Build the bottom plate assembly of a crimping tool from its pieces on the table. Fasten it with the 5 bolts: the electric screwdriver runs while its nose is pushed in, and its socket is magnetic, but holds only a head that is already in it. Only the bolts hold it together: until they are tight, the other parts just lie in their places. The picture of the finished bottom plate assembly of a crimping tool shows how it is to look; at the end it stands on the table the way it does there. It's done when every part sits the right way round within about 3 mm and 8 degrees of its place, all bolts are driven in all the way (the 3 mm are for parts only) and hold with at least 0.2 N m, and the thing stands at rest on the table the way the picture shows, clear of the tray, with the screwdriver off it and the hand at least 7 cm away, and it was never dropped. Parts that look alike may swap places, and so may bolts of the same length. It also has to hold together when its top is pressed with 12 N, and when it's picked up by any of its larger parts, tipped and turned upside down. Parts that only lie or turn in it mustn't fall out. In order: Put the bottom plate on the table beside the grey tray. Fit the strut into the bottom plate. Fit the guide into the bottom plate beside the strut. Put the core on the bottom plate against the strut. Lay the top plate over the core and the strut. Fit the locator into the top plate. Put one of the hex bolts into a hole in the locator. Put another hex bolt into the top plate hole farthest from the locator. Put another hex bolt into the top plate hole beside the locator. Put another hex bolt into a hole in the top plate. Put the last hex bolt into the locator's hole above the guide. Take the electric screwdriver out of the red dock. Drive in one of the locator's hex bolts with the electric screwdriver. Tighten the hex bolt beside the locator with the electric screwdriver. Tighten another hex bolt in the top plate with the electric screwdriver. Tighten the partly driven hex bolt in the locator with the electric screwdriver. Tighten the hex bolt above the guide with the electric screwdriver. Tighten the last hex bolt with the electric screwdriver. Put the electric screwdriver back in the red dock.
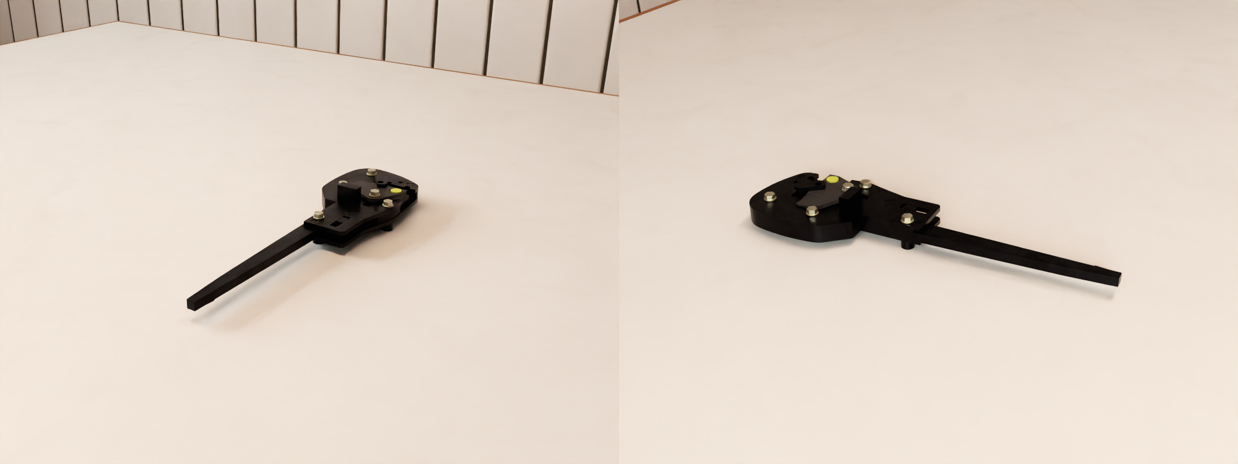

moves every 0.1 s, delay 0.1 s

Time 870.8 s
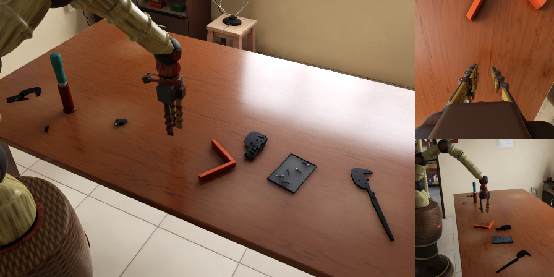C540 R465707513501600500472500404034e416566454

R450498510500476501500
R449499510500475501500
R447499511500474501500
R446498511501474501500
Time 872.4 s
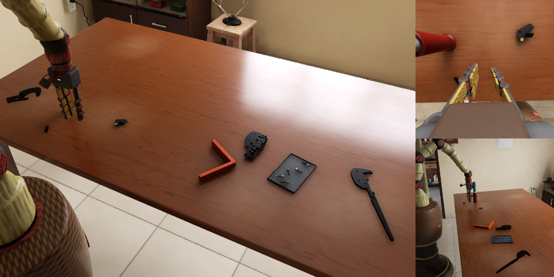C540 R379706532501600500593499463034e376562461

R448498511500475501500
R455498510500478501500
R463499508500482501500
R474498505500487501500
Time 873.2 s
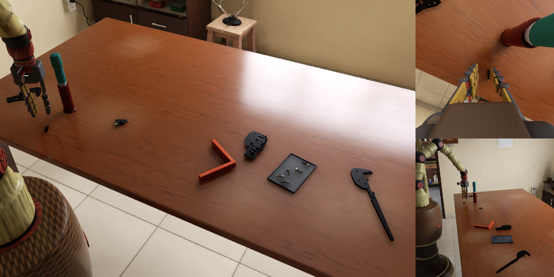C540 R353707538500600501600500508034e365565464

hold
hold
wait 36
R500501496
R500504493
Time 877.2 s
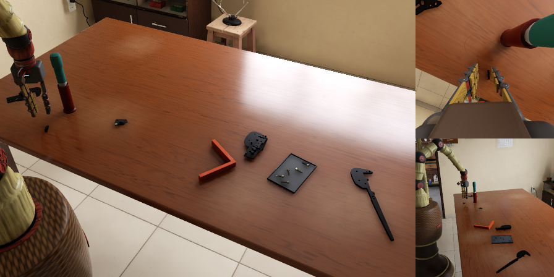C540 R353706538500600501600500507034e365565464

R501509488
R501514484
R501517482
R501516485
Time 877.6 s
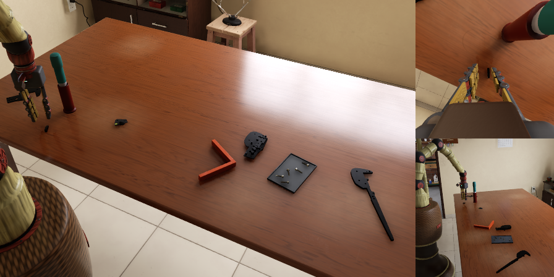C540 R354712533500600501600500507034e365566464

R501513490
R500510494
R500507497
R500504498
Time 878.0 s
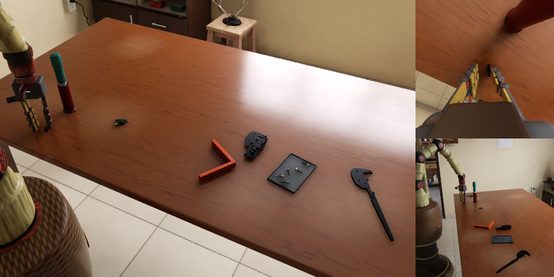C540 R354717530500600501600500507034e365568465

R500502499
hold
hold
hold
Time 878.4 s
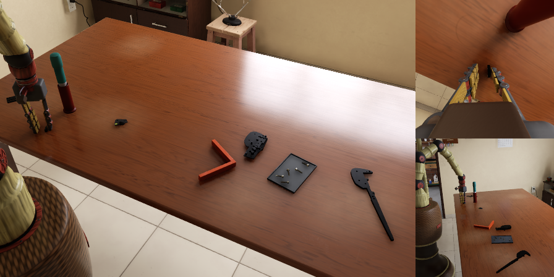C540 R354719529500600501600500507034e365568466

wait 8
R499497499
R499495499
R499494498
R498494498
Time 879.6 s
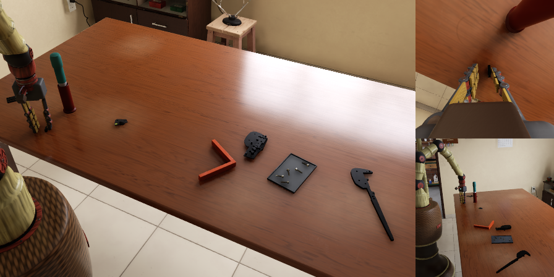C540 R354718530500600501600500507034e365568465

R498494498
R498495499500499500500
R498497499
R497497499
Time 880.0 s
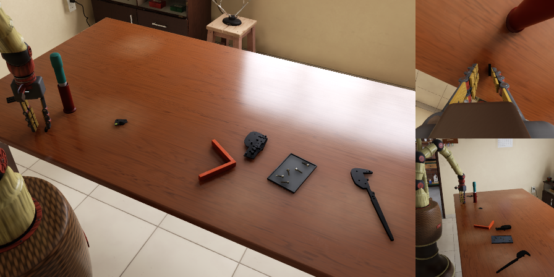C540 R353716529500600501600500508034e364567464

R497497499
R497497499
R497497498
R497497498
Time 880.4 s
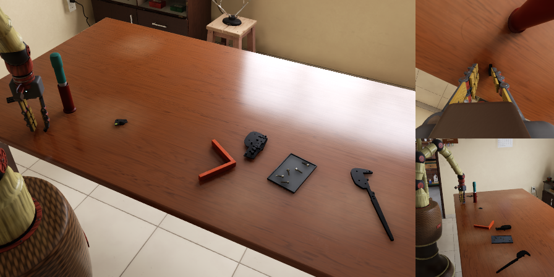C540 R352716529500600501600500508034e364567464

hold
R498498499
hold
hold
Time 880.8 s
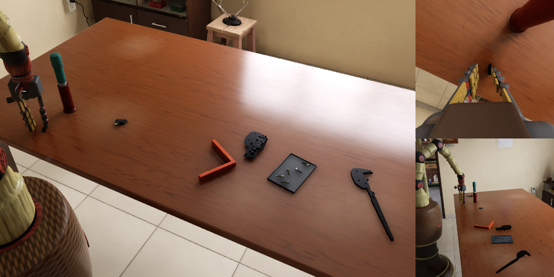C540 R351716529500600501600500508034e363567464

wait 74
R500498499
R501496500
R502494503500500500483
R503492508
R504492513
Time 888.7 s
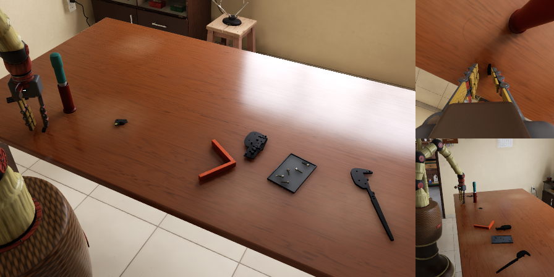C540 R352714530500600501600500508034e364567464

R504493518
R503494518
R502495514
R501496508
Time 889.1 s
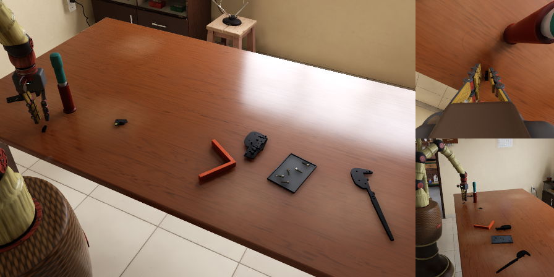C540 R354712538499600501600501508017e365568467

hold
hold
hold
R500498499
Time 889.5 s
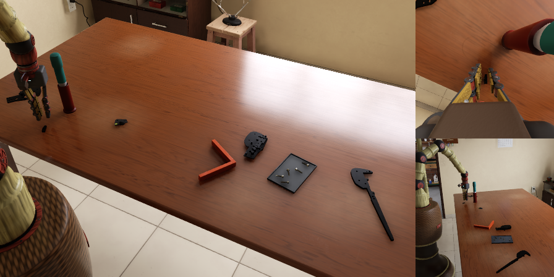C540 R354712539500600501600500508017e365568468

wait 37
R500499497
R500501494
R501502488
R501504483
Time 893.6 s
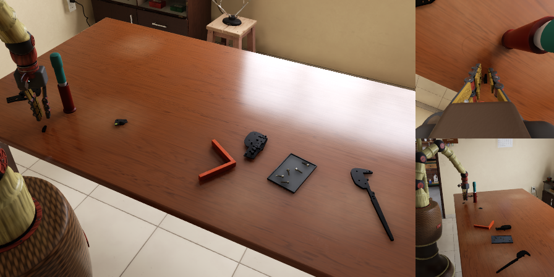C540 R354713538500600501600500508017e365568467

R501506482
R501508484
R501507489
R501507494
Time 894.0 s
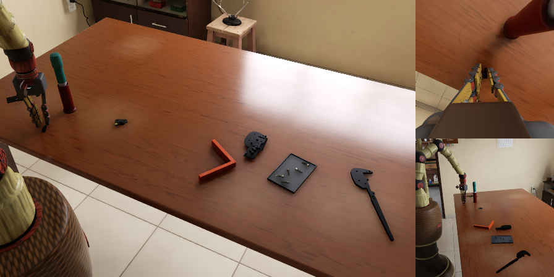C540 R355716531500600501600500508017e365568465

R500506498
R500504499
R499501500
R500500499
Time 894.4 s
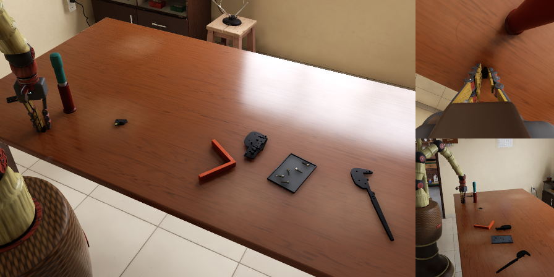C540 R355719531500600501600500508017e365569466

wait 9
R499498499
R499497499500500500490
hold
R500497499
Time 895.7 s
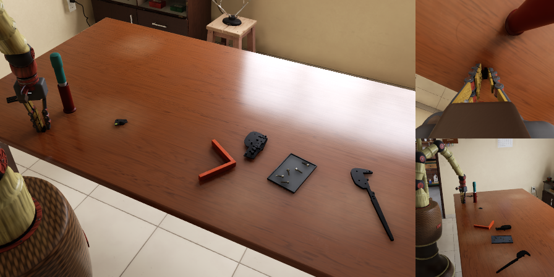C540 R355719531500600501600500508016e365569466

hold
hold
hold
R500498499500500500496
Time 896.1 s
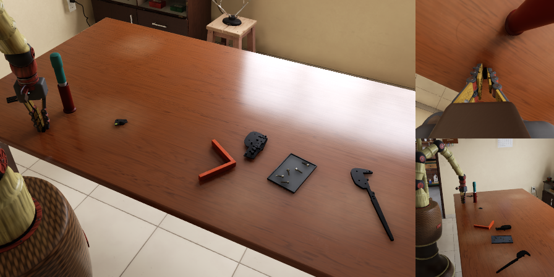C540 R355718531500600501600500508010e365569466

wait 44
R499496499
R500493499
R500487499
R501481498
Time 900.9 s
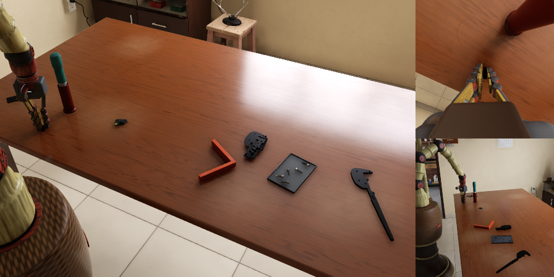C540 R355716531500600501600500508010e365568465

R503477498500502500500
R508477496500505500500
R519482496500511500500
R531487494499517500500
